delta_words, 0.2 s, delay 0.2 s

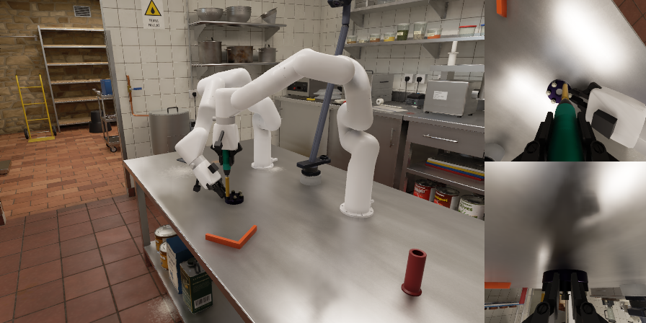R -99 549 1271, 63 73 -25, 36 0 93, 16. L -70 390 1229, -1 100 1, -96 -1 27, 33. Camera 584, -1 31 95, 100 2 0

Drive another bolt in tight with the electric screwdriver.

R left 1 away 1 tipaway 0 close 16 L right 1 down 6 near 1 tipaway 0 close 33
